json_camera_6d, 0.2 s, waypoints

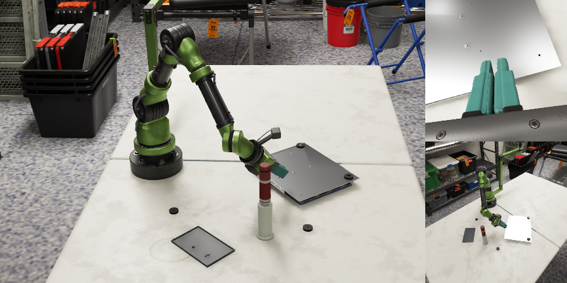R 197 86 1807, 66 40 64, 42 51 -75, 6. Camera 1019, -4 -88 -47
{"arm": {"position": [0.197, 0.086, 1.807], "rotation": [0.625, -0.761, -0.170, 0.419, 0.512, -0.749], "gripper": 0.006}}

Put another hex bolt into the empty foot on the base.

{"arm": {"position": [0.246, 0.072, 1.827], "rotation": [0.539, -0.814, -0.218, 0.454, 0.499, -0.738], "gripper": 0.000}}
